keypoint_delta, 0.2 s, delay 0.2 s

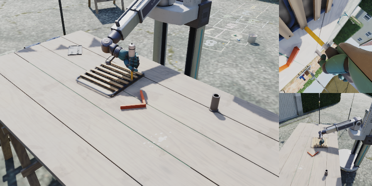R -12 723 1303, 36 13 -92, 88 26 38, 0, tips 36 65 102, 19 31 74, 6 28 74, -8 26 69, -21 27 70. Base. Camera 853, 1 56 83, 100 -1 0

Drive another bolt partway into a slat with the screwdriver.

R502502498499501501499501501t498504498i501501491m500501499r499503483l503501478 B500500500
